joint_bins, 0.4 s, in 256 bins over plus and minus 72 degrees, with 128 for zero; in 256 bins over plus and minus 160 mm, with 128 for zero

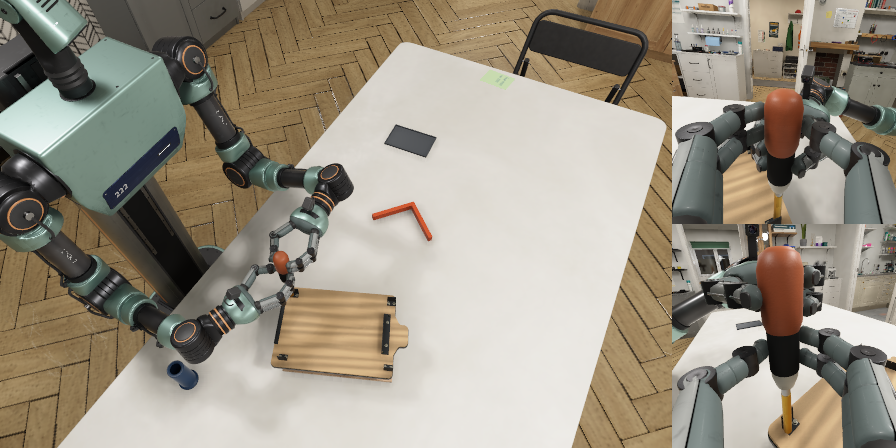R joints 1 1 106 85 -72 18, 494 -21 206, 33 95 0, 95 -33 0, 22, tips 0 -20 144, 12 19 146, -12 19 146. L joints 16 -3 98 85 -91 25, 495 -11 253, 1 -100 -4, -100 -2 1, 27, tips 0 22 145, 12 -23 146, -12 -23 146. Torso joints 671. Base. Camera 869 -334 1088, -32 46 -83, 86 51 -5

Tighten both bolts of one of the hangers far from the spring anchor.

131 130 125 131 124 128 43 128 103 140 128 149 138 128 149 138 124 128 133 126 132 129 26 128 128 128 128 128 128 128 128 128 128 128 128 128
